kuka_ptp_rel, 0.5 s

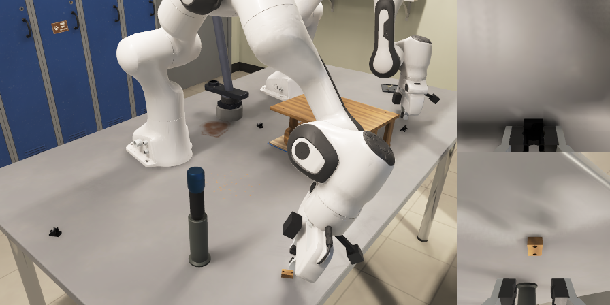R joints -3 42 -11 99 -11 59 -36, 635 -540 54, -36 -22 -91, 51 -86 0, 28. L joints -5 26 -2 143 4 11 -155, 511 418 14, 0 0 -100, 57 -82 0, 14. Camera 939 -1093 620, -58 67 -47, 76 65 0

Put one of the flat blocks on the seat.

L: PTP_REL {A1 5.32, A2 -5.68, A3 -1.87, A4 1.72, A5 1.20, A6 4.06, A7 9.63}
L: GRIP(0.3)
